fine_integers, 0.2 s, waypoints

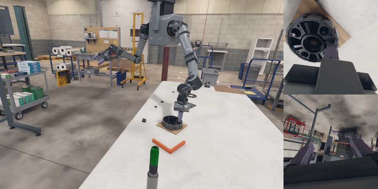R 592 -279 322, 81 -9 -58, -14 93 -35, 94. L 362 642 51, 0 0 -100, -70 72 0, 0. Base. Camera 1094 1241 549, -54 -77 -34, -83 56 4
59169,-27874,32176,-3568,21757,-3119,9400,36248,64169,5088,11808,-29084,-3,0,0,0,0

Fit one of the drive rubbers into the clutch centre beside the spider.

59172,-27880,32134,-3570,21757,-3121,9400,36241,64167,5087,11826,-29076,-21,16,48,24,6
